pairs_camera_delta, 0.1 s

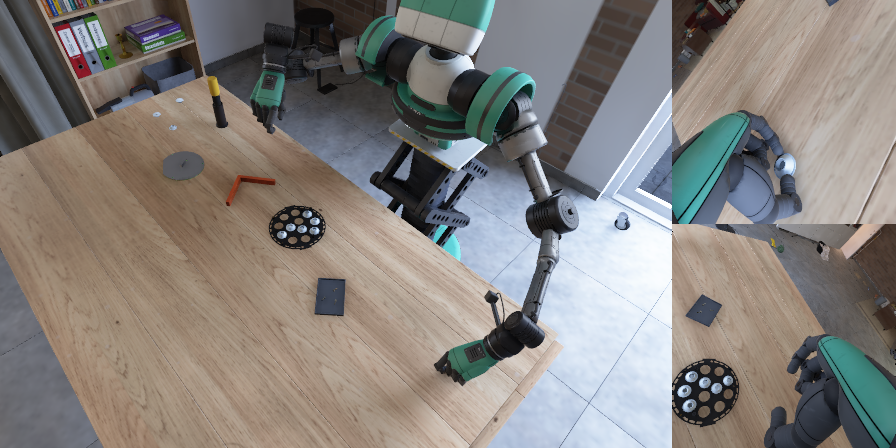R -157 -258 1128, -2 66 75, -26 72 -64, 26, tips 16 18 107, 17 76 108, 6 44 74, -10 40 66, -21 39 60. L 290 356 1039, -1 66 75, 98 -15 15, 14, tips 17 -27 106, 18 -67 107, 6 -45 64, -10 -42 58, -22 -41 52. Base. Camera 1774, 1 -66 -75

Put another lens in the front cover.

R: position x=+0 y=+0 z=+0 rotation rx=+0.0 ry=+0.2 rz=+0.0 grip=+1 thumb thumb_x=+0 thumb_y=-1 thumb_z=+0 middle middle_x=+0 middle_y=+0 middle_z=+0 little little_x=+0 little_y=+0 little_z=+0 | L: position x=-14 y=-28 z=-14 rotation rx=+0.0 ry=+0.3 rz=+0.4 grip=-14 thumb thumb_x=+0 thumb_y=-4 thumb_z=-1 index index_x=+1 index_y=+4 index_z=-1 middle middle_x=+0 middle_y=+0 middle_z=+0 ring ring_x=+0 ring_y=+0 ring_z=+0 little little_x=+0 little_y=+0 little_z=+0 | base forward=+0 left=+0 turn_left=+0.0
